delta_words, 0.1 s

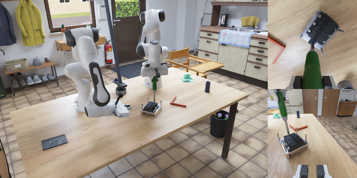R -56 687 1226, 91 14 40, 40 0 -92, 13. L 135 595 1466, 1 100 -4, -99 0 -16, 30. Camera 845, -1 41 91, 100 3 0

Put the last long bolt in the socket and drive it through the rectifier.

R right 0 tipaway 0 L up 1 tipaway 0 close 30
